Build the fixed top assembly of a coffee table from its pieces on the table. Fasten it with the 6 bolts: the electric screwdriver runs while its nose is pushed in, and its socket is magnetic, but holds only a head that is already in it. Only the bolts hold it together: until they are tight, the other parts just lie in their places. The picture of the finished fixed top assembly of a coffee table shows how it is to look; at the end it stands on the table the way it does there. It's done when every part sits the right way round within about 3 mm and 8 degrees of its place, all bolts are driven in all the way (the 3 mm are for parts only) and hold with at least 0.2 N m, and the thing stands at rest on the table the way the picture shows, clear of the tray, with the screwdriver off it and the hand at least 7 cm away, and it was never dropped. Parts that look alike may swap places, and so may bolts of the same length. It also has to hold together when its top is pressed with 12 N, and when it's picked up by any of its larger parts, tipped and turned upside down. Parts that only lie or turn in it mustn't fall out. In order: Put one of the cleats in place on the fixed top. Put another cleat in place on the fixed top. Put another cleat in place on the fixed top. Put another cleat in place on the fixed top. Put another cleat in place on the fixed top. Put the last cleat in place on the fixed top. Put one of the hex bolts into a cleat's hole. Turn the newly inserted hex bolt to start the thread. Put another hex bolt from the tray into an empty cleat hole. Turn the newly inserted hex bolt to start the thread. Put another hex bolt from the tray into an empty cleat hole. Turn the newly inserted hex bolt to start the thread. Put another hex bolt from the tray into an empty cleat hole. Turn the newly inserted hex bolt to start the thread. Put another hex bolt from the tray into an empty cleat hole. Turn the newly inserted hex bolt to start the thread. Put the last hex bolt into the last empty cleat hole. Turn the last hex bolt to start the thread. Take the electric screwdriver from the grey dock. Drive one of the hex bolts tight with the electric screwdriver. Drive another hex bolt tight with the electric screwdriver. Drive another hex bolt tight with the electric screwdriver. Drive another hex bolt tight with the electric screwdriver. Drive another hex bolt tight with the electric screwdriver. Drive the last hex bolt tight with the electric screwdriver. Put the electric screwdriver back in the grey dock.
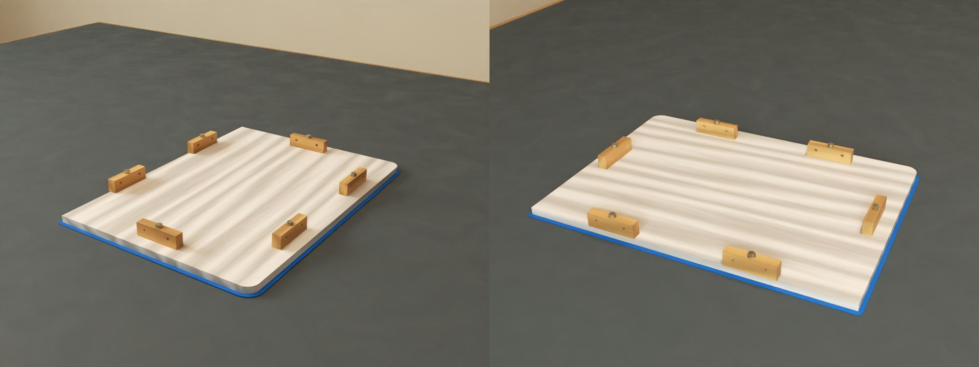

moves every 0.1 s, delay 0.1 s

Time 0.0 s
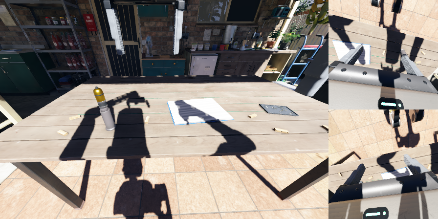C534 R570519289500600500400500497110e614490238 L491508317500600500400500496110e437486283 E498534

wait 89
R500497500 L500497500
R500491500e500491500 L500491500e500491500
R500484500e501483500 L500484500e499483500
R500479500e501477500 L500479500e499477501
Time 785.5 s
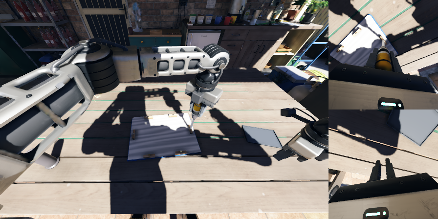C547 R600599285500600500587499549014e629531220 L532585324499600499572500431032e464528304 E501547

hold
hold
hold
L500505502
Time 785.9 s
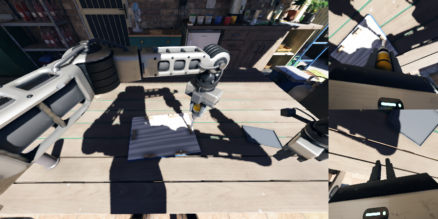C547 R600599285500600500587499549014e629531220 L532585324499600499572500431032e464528304 E501547

hold
hold
L499506501
hold
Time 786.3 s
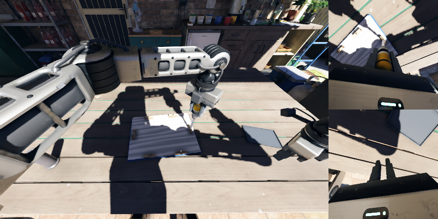C547 R600599285500600501587499549014e629531220 L532586324499600499572501431032e464528304 E501547

hold
L500505502
hold
hold
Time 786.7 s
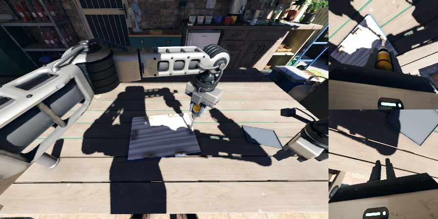C547 R600599285500600500587499549014e629531220 L532585324499600499572500431032e464528304 E501547

hold
hold
L500506502
hold
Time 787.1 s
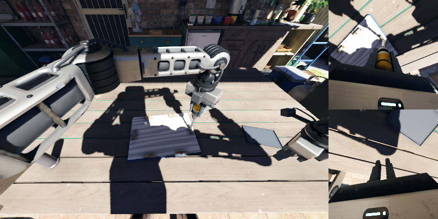C547 R600599285500600501587499549014e629531220 L532586324499600499572500431032e464528304 E501547

hold
hold
hold
hold
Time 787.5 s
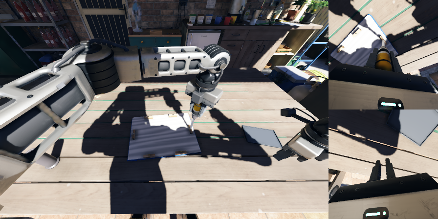C547 R600599285500600501587499549014e629531220 L532586324499600499572500431032e464528304 E501547

hold
Le499497500
hold
hold
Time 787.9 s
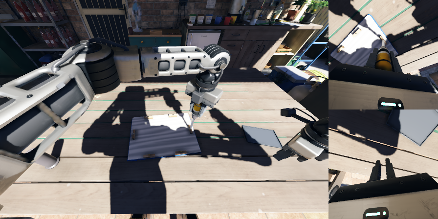C547 R600599285500600501587499549014e629531220 L532585324499600499572500431032e464527304 E501547

hold
hold
hold
hold
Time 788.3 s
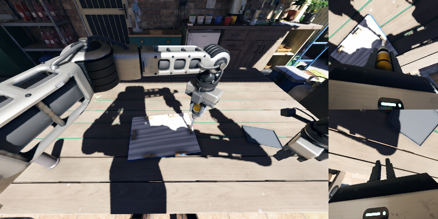C547 R600599285500600501587499549014e629531220 L532585324499600499572500431032e464527304 E501547

hold
hold
hold
hold
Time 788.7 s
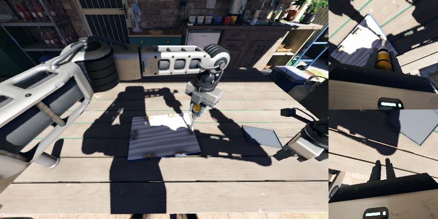C547 R600599285500600501587499549014e629531220 L532585324499600499572500431032e464527304 E501547

hold
hold
hold
hold
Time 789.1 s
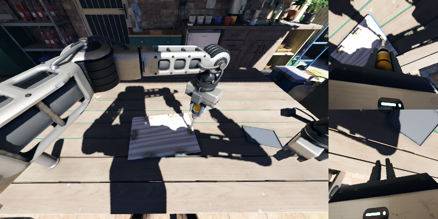C547 R600599285500600501587499549014e629531220 L532585324499600499572500431032e464527304 E501547

hold
hold
hold
hold
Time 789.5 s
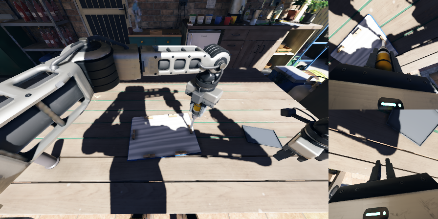C547 R600599285500600501587499549014e629531220 L532585324499600499572501431032e464527304 E501547

L499505502
hold
hold
hold
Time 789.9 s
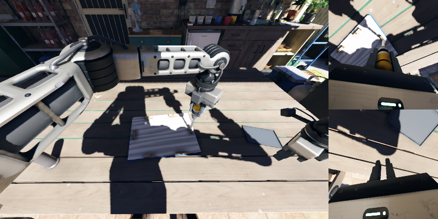C547 R600599285500600500587499549014e629531220 L532585324499600499572500431032e464527304 E501547

hold
hold
hold
hold
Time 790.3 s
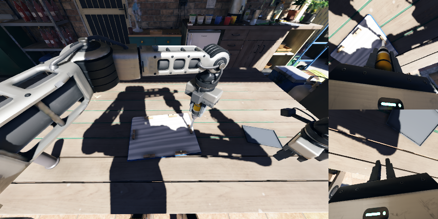C547 R600599285500600501587499549014e629531220 L532585324499600499572500431032e464527304 E501547

hold
hold
hold
hold
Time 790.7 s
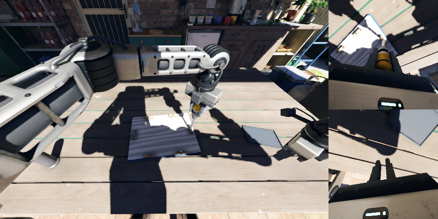C547 R600599285500600501587499549014e629531220 L532585324499600499572500431032e464527304 E501547

hold
hold
hold
hold
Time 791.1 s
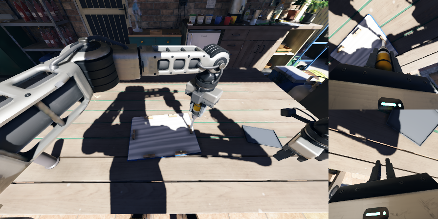C547 R600599285500600501587499549014e629531220 L532585324499600499572500431032e464527304 E501547

hold
hold
hold
hold
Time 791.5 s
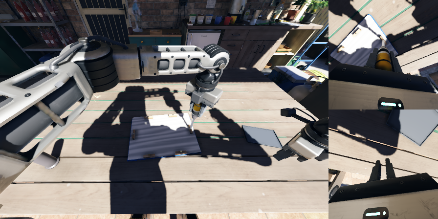C547 R600599285500600501587499549014e629531220 L532585324499600499572500431032e464527304 E501547

hold
hold
hold
hold
